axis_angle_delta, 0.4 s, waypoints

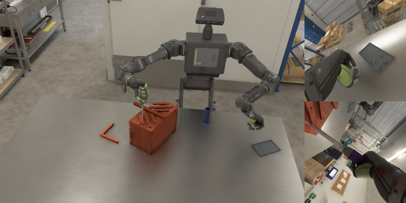R 703 -376 1150, 98 16 -14, -18 98 -10, 0, tips 35 64 103, 20 37 69, 6 36 69, -9 33 64, -21 38 54. L 531 295 838, 10 2 -99, 18 -98 0, 1, tips 18 -35 107, 19 -58 107, 6 -44 74, -10 -40 66, -21 -40 59. Base. Camera 1960 -254 2090, -80 -5 -60, -7 100 1

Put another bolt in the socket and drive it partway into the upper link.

right position: 0.7 0.0 -0.5; rotation: -0.08 1.00 -0.01 0.3; thumb: -0.1 0.3 -0.2; index: 0.1 0.7 -1.1; middle: 0.0 0.8 -0.9; ring: -0.1 1.0 -1.2; little: 0.0 0.1 0.1
left position: 0.0 0.0 0.0; thumb: 0.0 0.0 0.0; index: 0.0 0.0 0.0; middle: 0.0 0.0 0.0; ring: 0.0 0.0 0.0; little: 0.0 0.0 -0.1
base: 0.0 0.0 0.0
